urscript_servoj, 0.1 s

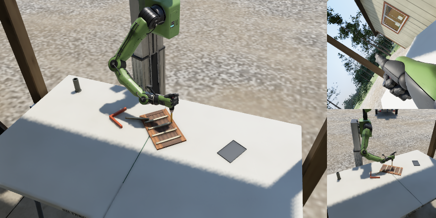R joints -25 40 91 40 127, 418 -283 206, 46 88 12, 88 -47 7, 0, tips 65 95 80, 23 34 63, 5 31 58, -11 30 58. Torso joints 763. Base. Camera 1180 -1316 1197, -50 57 -65, 76 65 -1
servoj([-0.4286, 0.6948, 1.5824, 0.6962, 2.2140])
rq_move(255)
set_thumb([0.065, 0.095, 0.080])
set_index([0.023, 0.034, 0.063])
set_middle([0.005, 0.031, 0.058])
set_ring([-0.011, 0.030, 0.058])
set_torso([0.763])
set_base([0.000, 0.000, 0.0000])

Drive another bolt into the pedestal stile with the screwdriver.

servoj([-0.4303, 0.6942, 1.5795, 0.6938, 2.2133])
set_thumb([0.064, 0.096, 0.080])
set_index([0.022, 0.039, 0.060])
set_middle([0.005, 0.036, 0.056])
set_ring([-0.011, 0.033, 0.053])
set_base([0.000, 0.000, 0.0001])
